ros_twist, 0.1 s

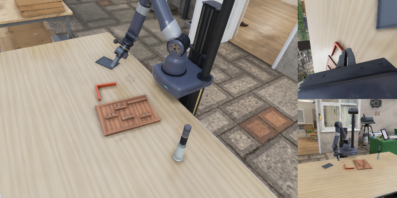R 363 -245 851, 65 10 -75, -61 -53 -59, 6. Base. Camera 844 817 1641, -44 -59 -68, -84 54 8

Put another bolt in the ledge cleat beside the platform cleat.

twist: {linear: {x: 0.061, y: 0.204, z: 0.037}, angular: {x: 0.88, y: 0.24, z: -0.57}}
gripper: {position: 0.000}
cmd_vel: {linear: {x: 0.000, y: 0.000}, angular: {z: 0.00}}
